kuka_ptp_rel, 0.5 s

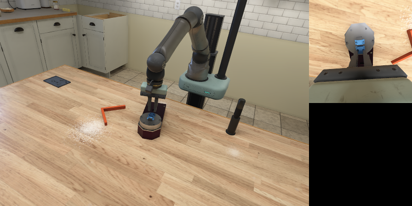R joints 3 42 0 77 0 62 -21, 653 -34 114, 0 0 -100, 31 -95 0, 15. Torso joints 430. Base. Camera 1333 289 617, -77 -36 -53, -46 88 8

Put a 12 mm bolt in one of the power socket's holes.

PTP_REL {A1 0.11, A2 0.01, A3 0.02, A4 -0.01, A5 0.05, A6 0.00, A7 -0.11}
SET_base({forward -0.1, left -40.1, turn_left 0.00})
